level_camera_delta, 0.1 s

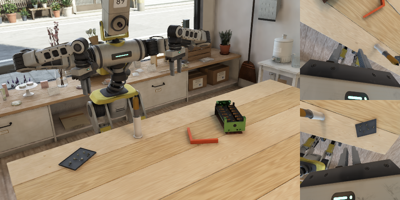R -307 475 1225, 1 100 0, -49 0 -87, 12. L 111 478 1458, 1 100 0, -65 0 -76, 49. Base. Camera 760, -2 40 92, 100 5 0

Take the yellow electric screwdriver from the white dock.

R499501498500501500500 L501501496500501501500 B531500500
